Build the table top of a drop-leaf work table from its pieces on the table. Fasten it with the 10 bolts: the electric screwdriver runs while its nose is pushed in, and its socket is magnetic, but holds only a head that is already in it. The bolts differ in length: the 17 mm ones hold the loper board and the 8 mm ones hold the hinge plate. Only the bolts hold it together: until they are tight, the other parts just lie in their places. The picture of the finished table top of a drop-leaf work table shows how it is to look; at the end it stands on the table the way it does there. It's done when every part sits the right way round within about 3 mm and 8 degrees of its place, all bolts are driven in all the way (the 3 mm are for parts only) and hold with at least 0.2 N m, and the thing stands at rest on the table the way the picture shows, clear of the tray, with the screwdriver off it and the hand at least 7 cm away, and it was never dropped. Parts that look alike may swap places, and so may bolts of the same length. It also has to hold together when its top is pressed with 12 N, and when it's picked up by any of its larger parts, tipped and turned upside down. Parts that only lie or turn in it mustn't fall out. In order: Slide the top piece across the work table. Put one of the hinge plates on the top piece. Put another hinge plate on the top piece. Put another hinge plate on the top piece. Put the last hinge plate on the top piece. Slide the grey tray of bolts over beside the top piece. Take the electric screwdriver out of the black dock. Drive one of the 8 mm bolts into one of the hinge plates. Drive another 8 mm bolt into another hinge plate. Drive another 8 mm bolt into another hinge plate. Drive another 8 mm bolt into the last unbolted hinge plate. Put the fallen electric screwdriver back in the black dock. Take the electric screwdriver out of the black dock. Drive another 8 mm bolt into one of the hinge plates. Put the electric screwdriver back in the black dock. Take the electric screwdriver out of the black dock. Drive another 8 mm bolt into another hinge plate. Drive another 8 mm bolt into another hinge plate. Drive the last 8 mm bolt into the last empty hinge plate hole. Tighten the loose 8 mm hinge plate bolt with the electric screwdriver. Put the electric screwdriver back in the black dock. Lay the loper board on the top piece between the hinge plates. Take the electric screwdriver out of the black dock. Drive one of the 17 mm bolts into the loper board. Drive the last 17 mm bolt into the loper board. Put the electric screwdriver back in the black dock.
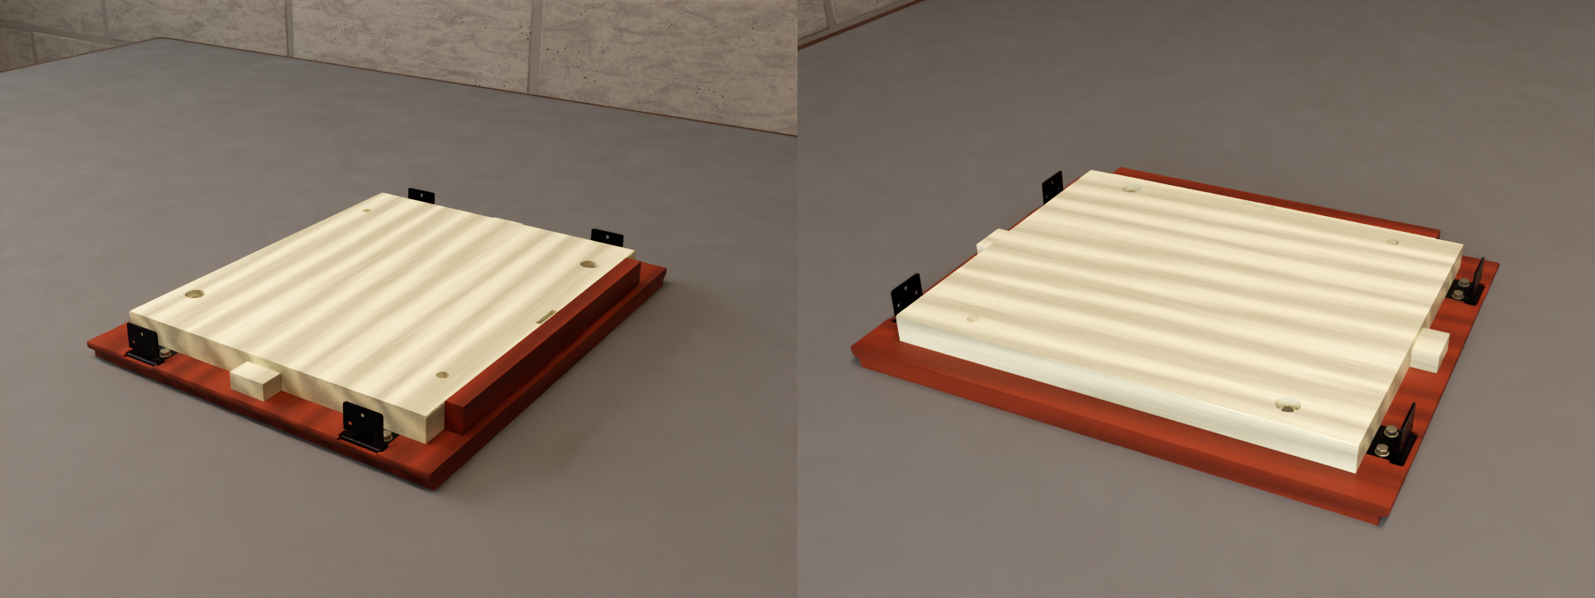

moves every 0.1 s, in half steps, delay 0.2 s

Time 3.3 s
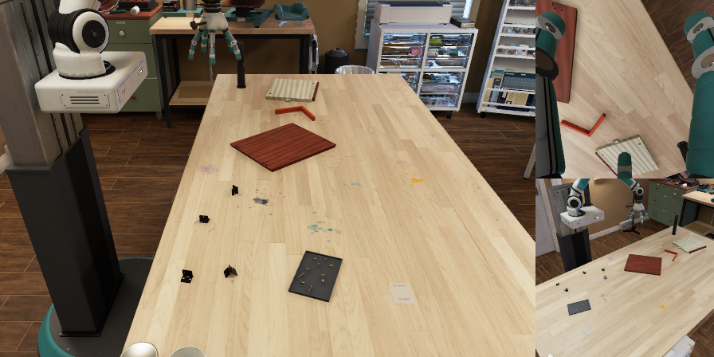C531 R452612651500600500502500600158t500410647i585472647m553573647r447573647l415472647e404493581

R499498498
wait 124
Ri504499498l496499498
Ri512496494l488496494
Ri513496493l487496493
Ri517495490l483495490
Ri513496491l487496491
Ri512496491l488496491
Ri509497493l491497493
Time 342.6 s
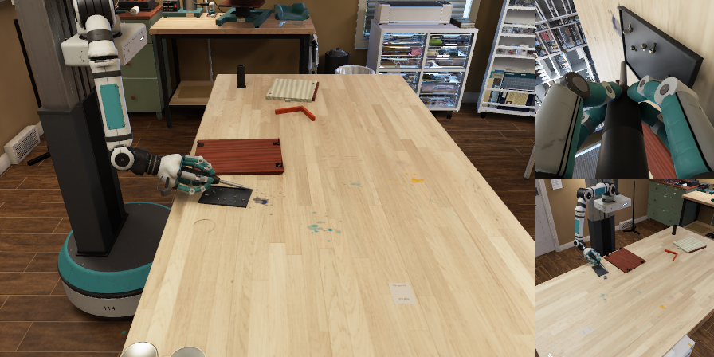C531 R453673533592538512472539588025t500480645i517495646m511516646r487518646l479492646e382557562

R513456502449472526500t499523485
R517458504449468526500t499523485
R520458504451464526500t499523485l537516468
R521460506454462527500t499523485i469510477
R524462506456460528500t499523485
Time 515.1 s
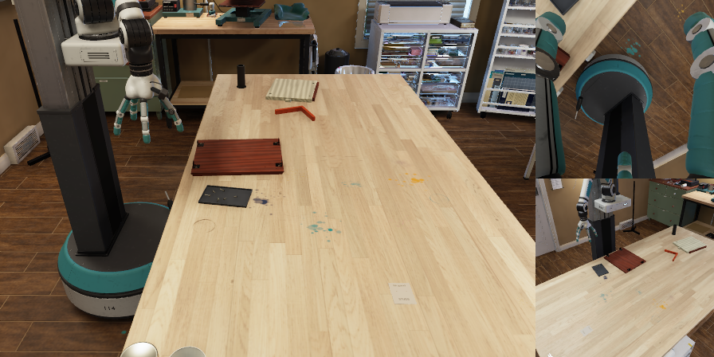C531 R416631536500600500401500512158t500410647i585472647m553573647r447573647l415472647e379497599

R513502536500434500500
R514504538500432500500
R514502538500432500500
R512502538502434499500
R514500538502434499500
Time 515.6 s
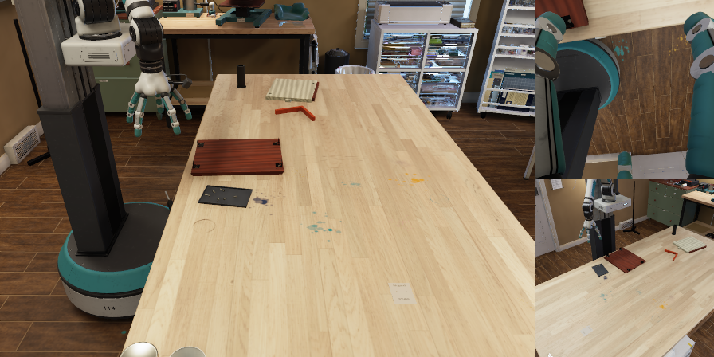C531 R420632546500600500414500450158t500410647i585472647m553573647r447573647l415472647e381495603

R514500538500434500500
R516502537500434500500
R516502537502434499500
R515502535502432499500
R515502535500432500500
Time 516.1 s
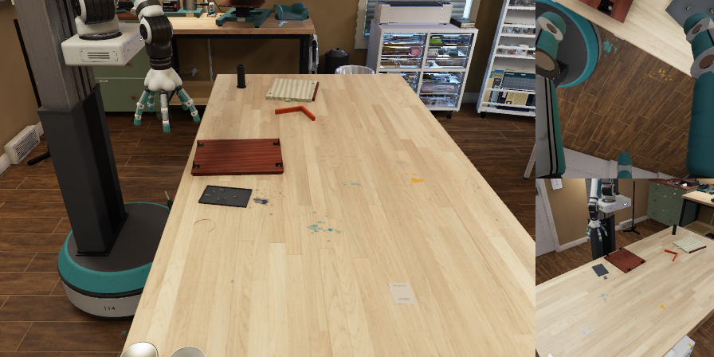C531 R424633556500600500460500408158t500410647i585472647m553573647r447573647l415472647e383493607

R514502538500434500500
R516502537500434500500
R515504535502434499500
R513504536502432499500
R515502535500432500500
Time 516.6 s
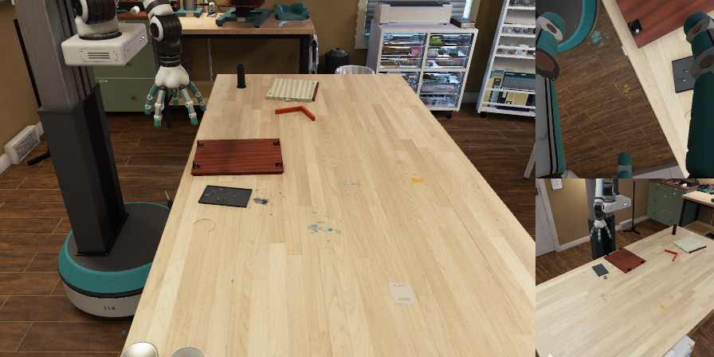C531 R429633566499600500523500403158t500410647i585472647m553573647r447573647l415472647e385492611

R516500537500434500500
R516502537500434500500
R515502535502434499500
R515502535502434499500
R513502536500432500500
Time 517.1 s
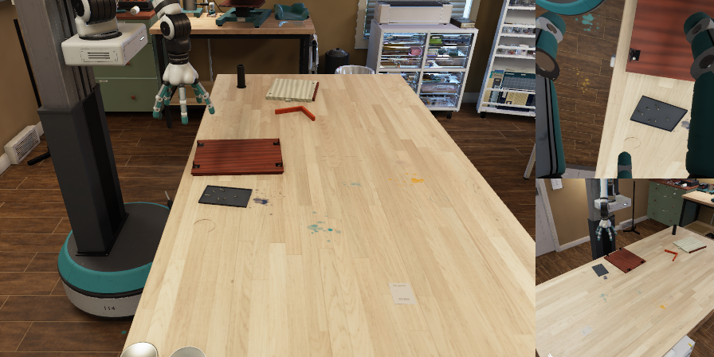C531 R433634576499600500577501436158t500410647i585472647m553573647r447573647l415472647e387491615

R514502538500432500500
R515502535500434500500
R515502535502434499500
R514504538502434499500
R514504538500434500500
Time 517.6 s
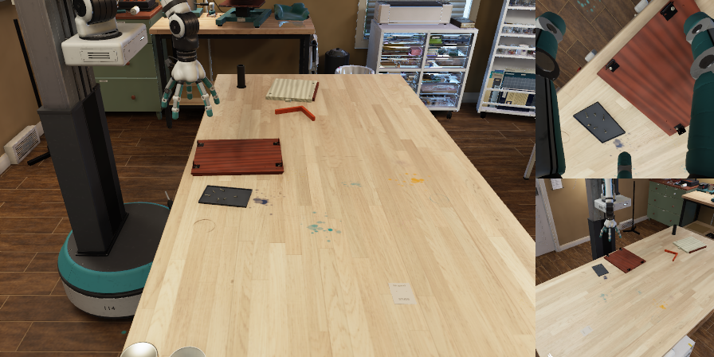C531 R437635584499600500599501488158t500410647i585472647m553573647r447573647l415472647e389491619

R513502539500432500500
R514502541502432499500
R515502545502434499500
R515504548500434500500
R515506551500434500500
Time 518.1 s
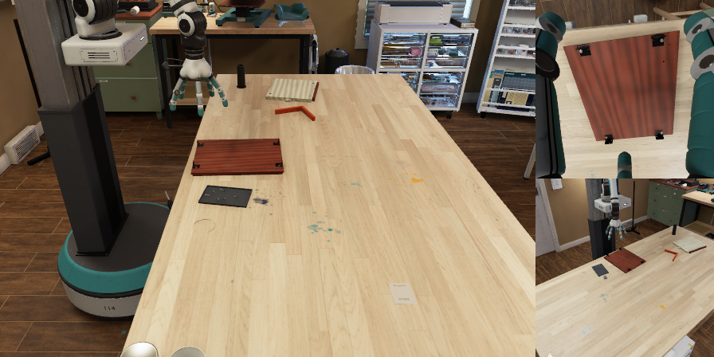C531 R442637596499600500583500555158t500410647i585472647m553573647r447573647l415472647e391490623

R516506558500434500500
R514506568502434499500
R514508580502436499500
R514508592502442499500
R512510599500458500500
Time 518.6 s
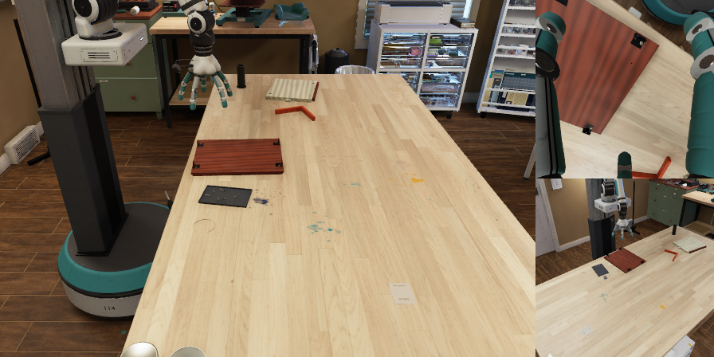C531 R447639613499600500535501594158t500410647i585472647m553573647r447573647l415472647e395491630

R507512600500476500500
R502512599503498500500
R496510599503518500500
R493510596502538499500
R491510593502552499500
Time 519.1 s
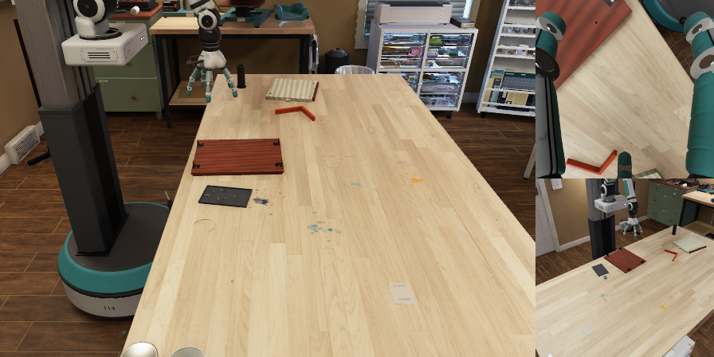C531 R450642640499600499511501599158t500410647i585472647m553573647r447573647l415472647e399491641

R490510586502562499500
R489510579502568499500
R488508574503570500500
R488508571503568500500
R488510571502568499500
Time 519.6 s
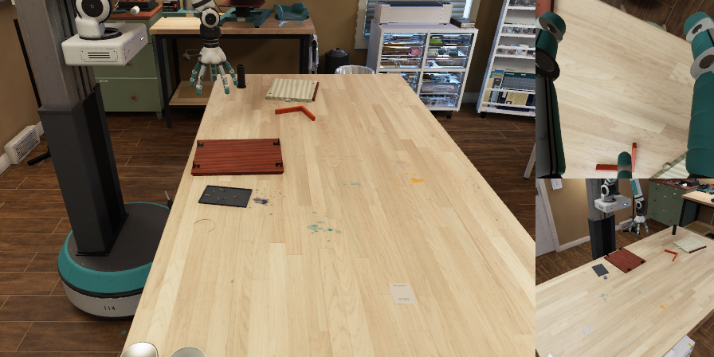C531 R447645664499600499560501580158t500410647i585472647m553573647r447573647l415472647e400493654

R487510570502568499500
R487508570503568500500
R487508570503568500500
R488508571500566500500
R488508571500566500500
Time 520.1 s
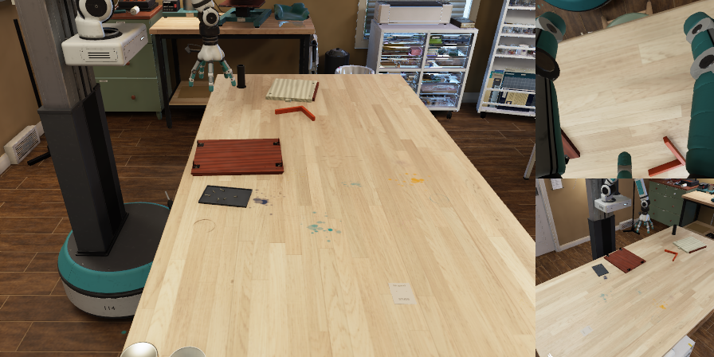C531 R444648684500600500596501528158t500410647i585472647m553573647r447573647l415472647e401495664

R488508571503568500500
R485510571503568500500
R481510575502568499500
R475512578502566499500
R468514579500566500500
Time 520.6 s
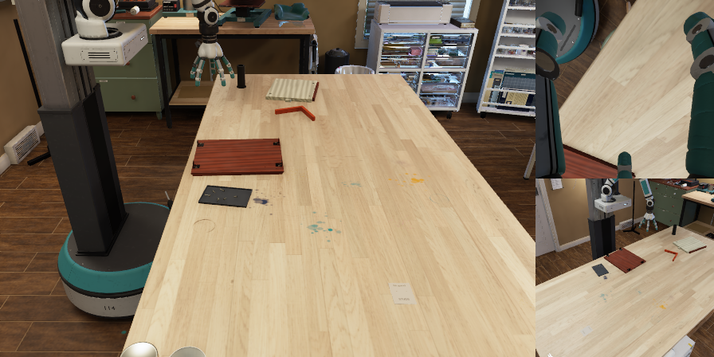C531 R441651704500600500594500465158t500410647i585472647m553573647r447573647l415472647e400499675

R459516581501566502500
R446520579503558500500
R437524574502550499500
R429526567502540499500
R424528561503530500500
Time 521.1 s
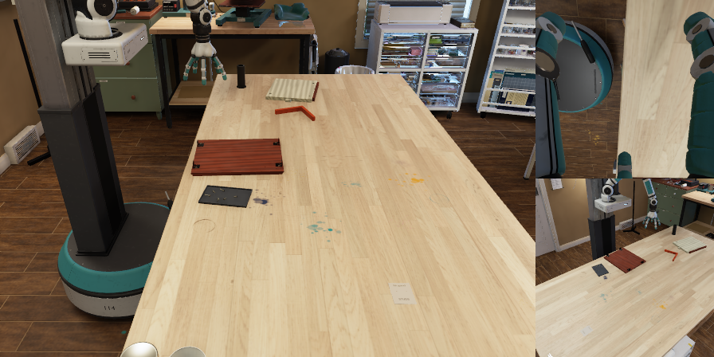C531 R430656726500600500559500419158t500410647i585472647m553573647r447573647l415472647e397504689

R418528553503518500500
R413530544500510500500
R409530539
R411530535
R418526531
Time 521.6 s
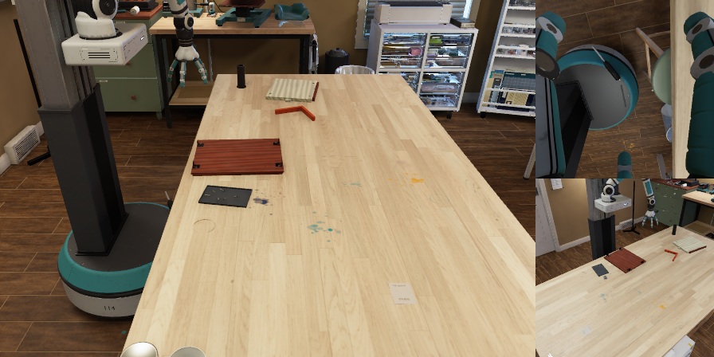C531 R409665742501600499541499409158t500410647i585472647m553573647r447573647l415472647e388509703

R429524528
R446516520
R465510512
R484504506
R496500501501500502500
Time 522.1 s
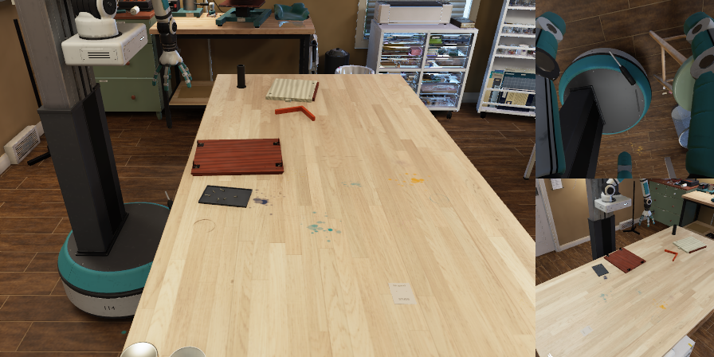C531 R391671749501600499541499409158t500410647i585472647m553573647r447573647l415472647e377514712

hold
hold
hold
hold
hold
hold
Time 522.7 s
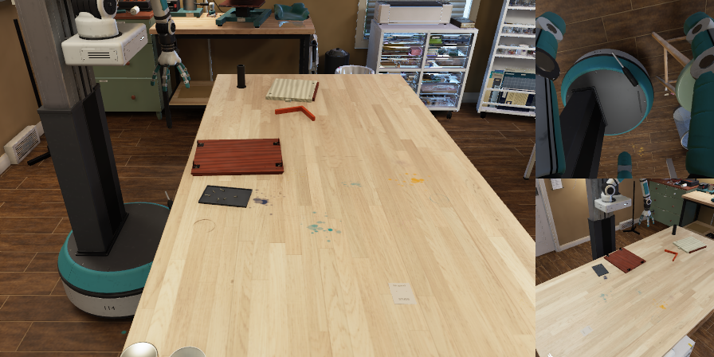C531 R389672750500600500541500409158t500410647i585472647m553573647r447573647l415472647e376515713

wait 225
Ri503499498l497500499
Ri511496494l489497495
Ri513496493l484495492
Ri519494489l480493487
Ri514495491
Ri512496491
Rl496499496
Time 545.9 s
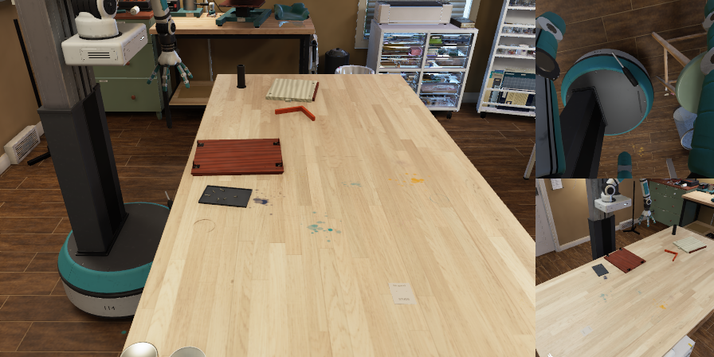C531 R389672750500600500541500409158t500410647i603466637m553573647r447573647l396466637e376515713

Rl496499496
Ri503499497
Rl498499498
R499500498500496500500t500502500m498498500r502498500l495498495
R499502496500488500500t500505501m497496501r503496501l496499496
R499502496500482500500t500512503i499500500m493491503r507491503l498500498
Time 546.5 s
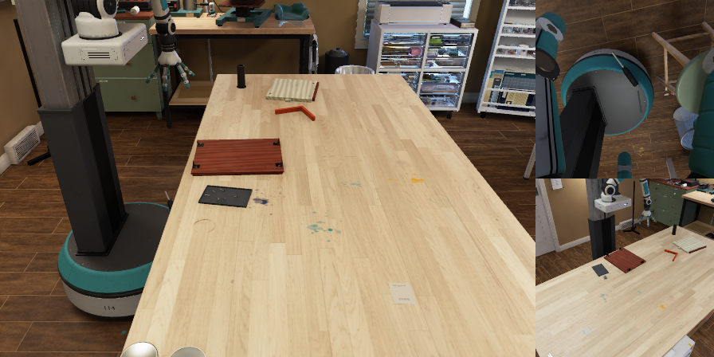C531 R389672750500600500541500409158t500411647i611464631m553573647r447573647l392465634e376515713

R499502496500478500500t500523505i497501502m488483505r512483505l501501501
R497502497502476499500t500522503i495502504m488483504r512483504l503501503
R497504497502472499500t500524500i496502503m486481502r514481502l504501503
R499506496500466500500t500511499i496501503m493490500r507490500l505501504
R499506496500464500500t500513497m492489498r508489498l504501503
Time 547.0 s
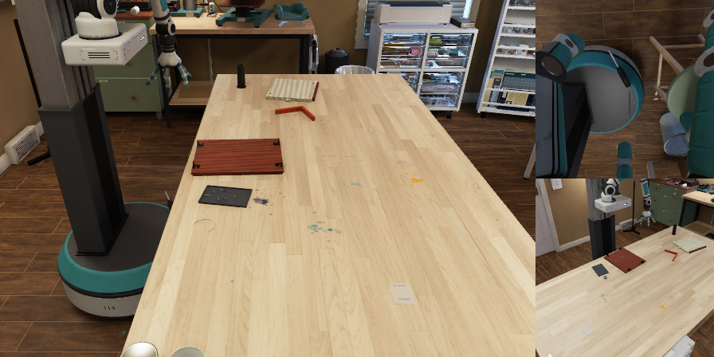C531 R389673750500600500556500417122t500433652i604466637m541557652r459557652l395466636e376515713

R498506494500464500500t500506497i499500501m496494497r504495497l504502503
R496506495500462500500t500511495m493491495r507491495l502501502
R496508495500462500500i501500499
R498508494500462500500t500497499i506498496m501502498r499502498l495498496
R498508494500462500500t500498500i510497492m500500499r500500499l489496491
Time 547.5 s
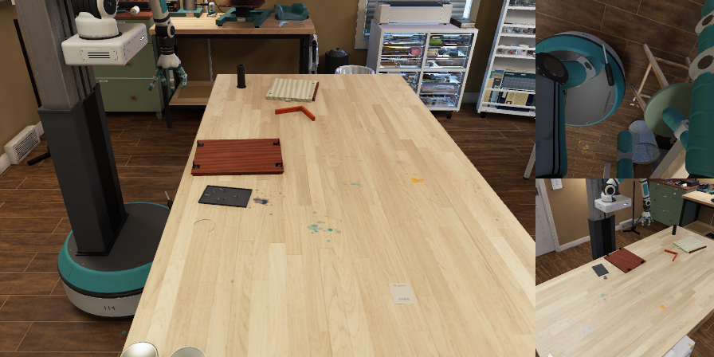C531 R388675749500600500580500440082t500453648i598468641m529540649r471540649l401468640e376517714

R498510494500464500500t500493501m503504500r497504500
R497512497500464500500t500497500i508498493m501501500r499501500
R497512497500462500500t500494500i507498494m503504500r497504500
R498512494500462500500t500498500m501502500r499501500
R496512493500462500500t500496500m503504500r497503500
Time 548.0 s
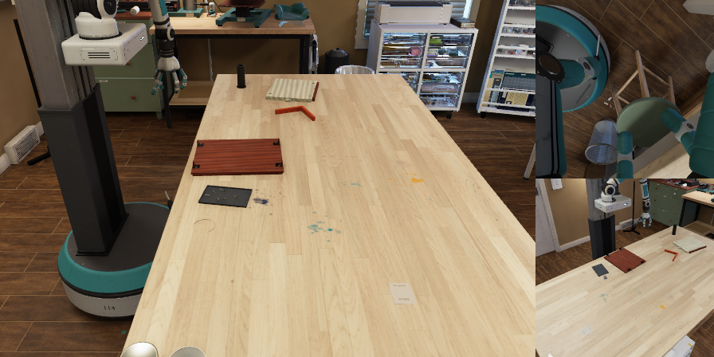C531 R387678748500600500596500472083t500450647i608465634m529540647r471540647l394466636e377519716

R496514493501464502500t500501500m499499500r501499500l493498494
R496518493501464502500t500506499i499500501m497495499r503496499l494498495
R496522493500462500500t500514498i495501504m493489498r507490498l498499498
R496528493500462500500t500522494i494502505m488483495r512484495l503501503
R496538490502466499500t500521494i494502505m488484495r512483495l506502505
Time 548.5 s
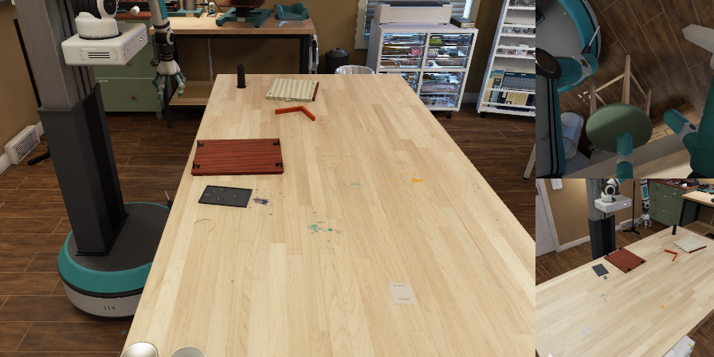C531 R387682747500600500600500508085t500449646i613464629m530541646r470541646l390464632e377522718

R497556487502470499500t500520493i494502505m488484494r512484494l506502505
R492574485500478500500t500488505i506498495m506508504r494508504l495499495
R491590484500490500500
R491594484r491512505l493498494
R492588485
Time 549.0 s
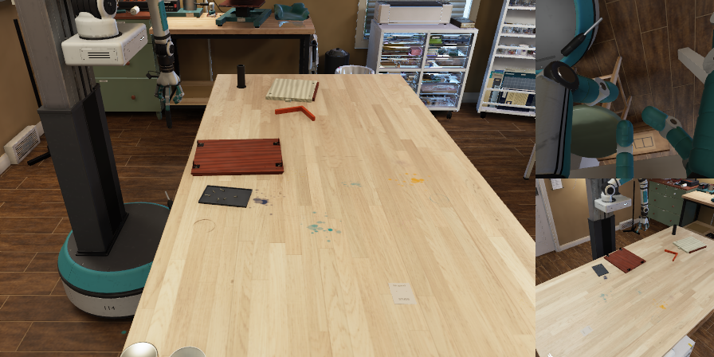C531 R385696744500600500593500537039t500474641i606465635m516522642r484523642l394465635e379534723

R495572488
R496550490
R499528493
R499510496
hold
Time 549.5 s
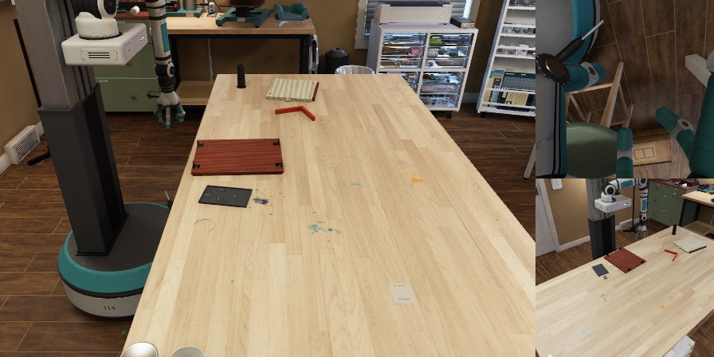C531 R384718741500600500592500538070t500457646i613463629m525535646r475534647l387463629e380554729

R499498498
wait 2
R500500500
R500506500
R500516497
R500528497
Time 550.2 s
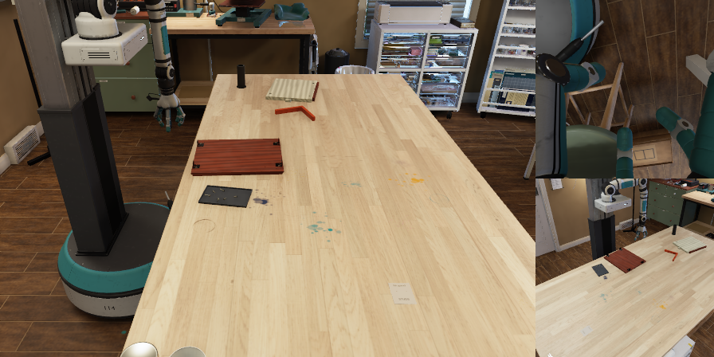C531 R384719741500600500593500538070t500457646i613463629m525535646r475534647l387464629e380555729

R499536498
R499544498
R499552498
R500558497
R502564499
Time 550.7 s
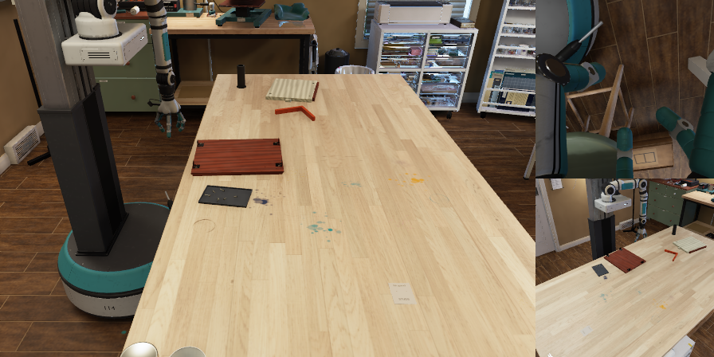C531 R384728741500600500593500538070t500457646i613463629m525535646r475534647l387464629e380564730

R500568500
R499570498
R499570498e499574498
R500570497e501574504
R500570497e502572509
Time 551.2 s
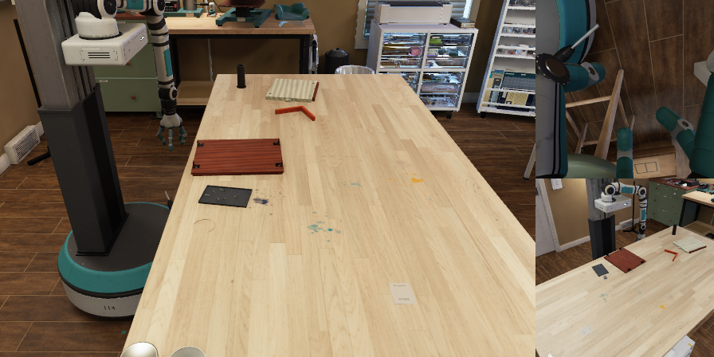C531 R384746741500600500593500538070t500457646i613463629m525535646r475534647l387464629e380582728

R500564500e504566510
R499560498e503562513
R500554500e505556514
R499550498e503550516
R500542500e504542517
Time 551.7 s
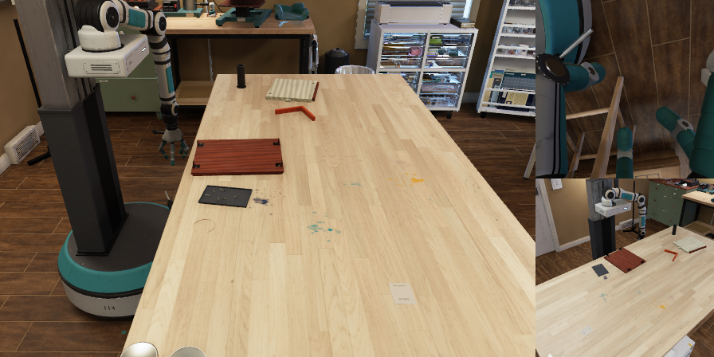C531 R384765741500600500593500538070t500457646i613463629m525535646r475534647l387464629e379602727

R500532500e504534517
R500522500e504524517
R499514498e505514514
Re503506513
hold
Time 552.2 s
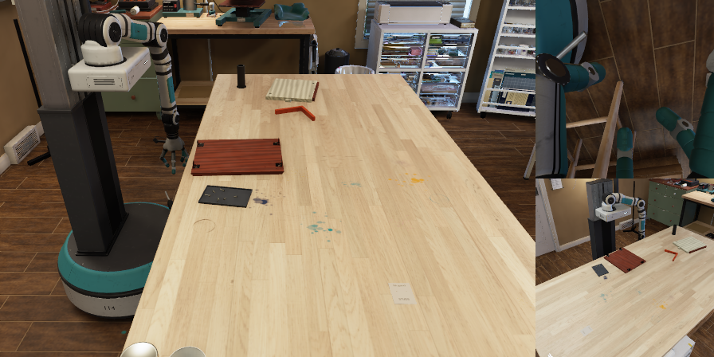C531 R384776741500600500592500538070t500457646i613463629m525535646r475534647l387464629e380612727

hold
hold
hold
hold
hold
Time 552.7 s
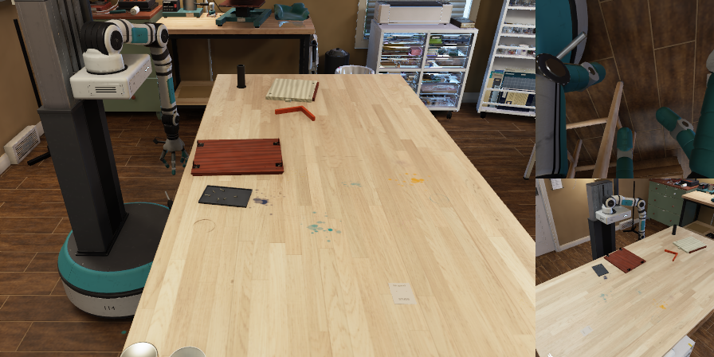C531 R384777741500600500593500538070t500457646i613463629m525535646r475534647l387464629e380613728

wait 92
R500498497
R499498493
R499500487t500499500m500501500r499501500
R500502476500498500500
R502504466t500498500m501502500r499502500
R502506456
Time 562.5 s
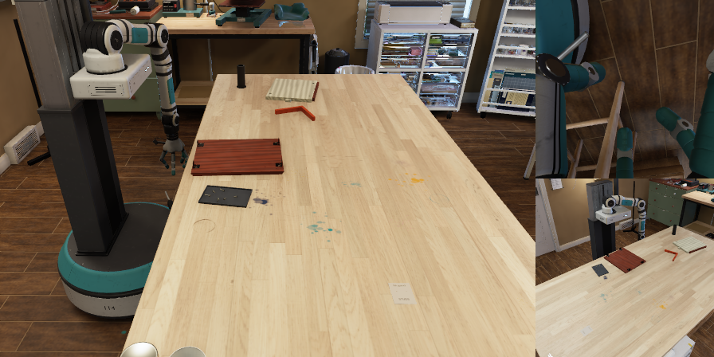C531 R384777739500600500593500538070t500457646i613463629m525535646r475535647l387464629e380613728

R499506448t500498500m502502500r499502500
R500508439t500498500
R500510433t500498500m501502500r498502500
R500510431t500498500m501502500
R500510431t500498500m501502500r498502500
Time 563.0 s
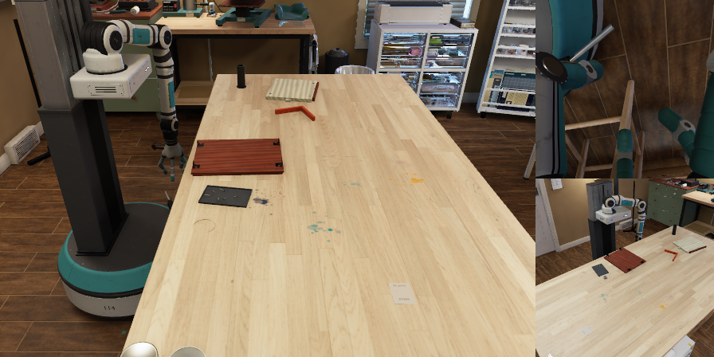C531 R384779727500600500592500539075t500454646i613463629m527537647r473537647l387464629e384614727

R499510429t500497500m502502500r498502500
R498508428r499502500
R500508431t500497500m502502500r499502500
R500508436r499502500
R498508440t500498500m501502500r498502500
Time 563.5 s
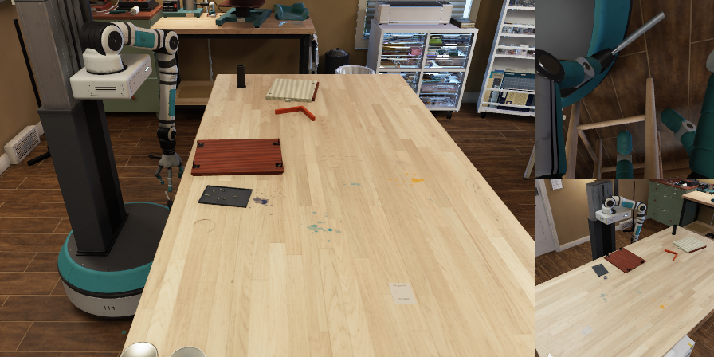C531 R384782708500600500592500539082t500451646i613463629m529540646r471539647l387464629e391619722

R499506450t500498500m501502500r498502500
R500506457m501502500
R499504466
R499502477
R498502486
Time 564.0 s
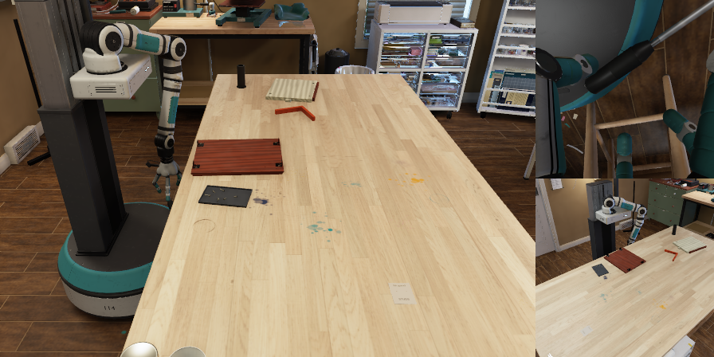C531 R384784693500600500592500539088t500448646i613463629m530542646r469542647l387464629e400624716

R499500493
hold
hold
hold
hold
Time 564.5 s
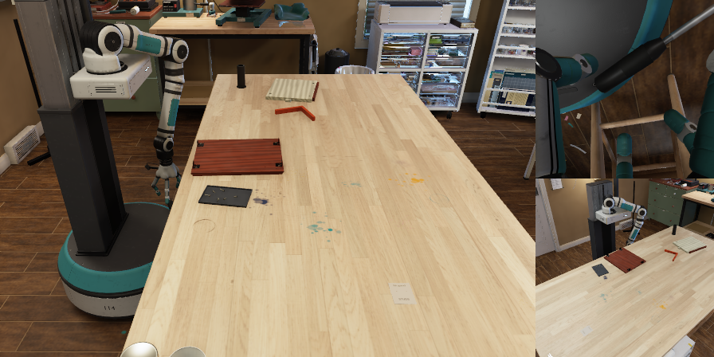C531 R384785690500600500592500539089t500448646i613463629m531542646r469542647l387464629e402625714

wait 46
Rm500499500r501500500
R500502500
R500508500
R502516499t500501500r500499500
R503524500t500508499i499501501m496495499r504494499l502500501
R503534500t500516497i496501504m491489498r508488498l504501504
R502540499t500524493i494502506m487482495r513482495l506502505
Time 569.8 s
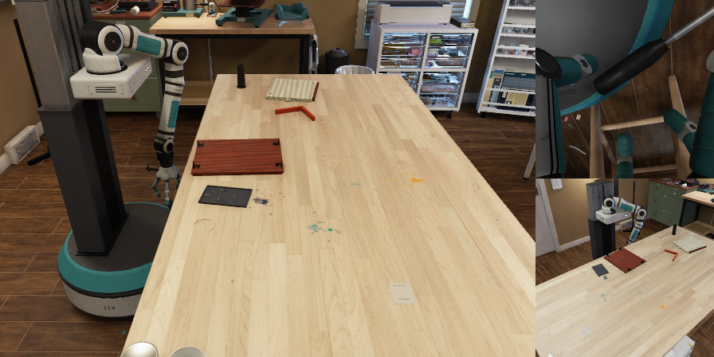C531 R384787690500600500592500539088t500448646i613463629m531542646r470542647l387464629e401627714

R503542500t500523493i494502505m487482494r513482494l506502505
R504542502t500518494i493502506m489484494r511484494l506502505
R503540500t500488506m505507504r495507504l501500501
R500534500t500484508i506498495m507510506r493510506l493498494
R501524502500502500500i506498495r492511505
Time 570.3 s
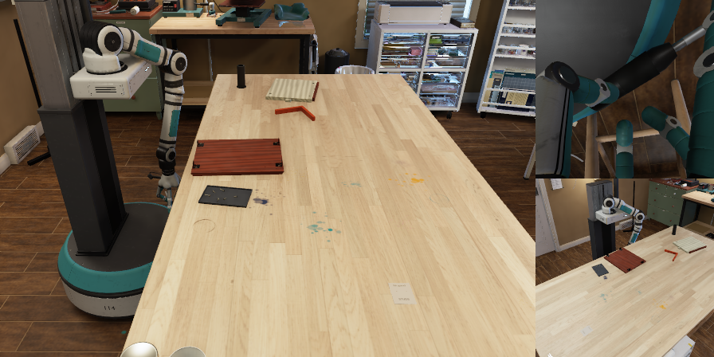C531 R385799690500600500592500539031t500478639i603466638m515520640r486519640l395466636e400636710

R501516502m503504502
R500514500i505499496
R500514500i505499495
R499516498
R499516498i503499497
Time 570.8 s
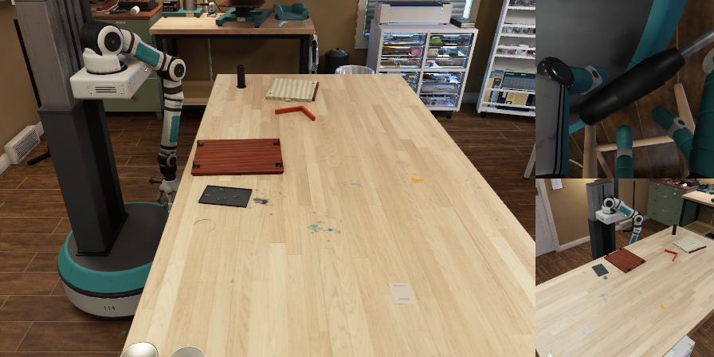C531 R386805690500600500593500538061t500461647i610464632m523531647r477531646l388464630e398642707

R500514500
R500510497
R500508497
R500506500
hold
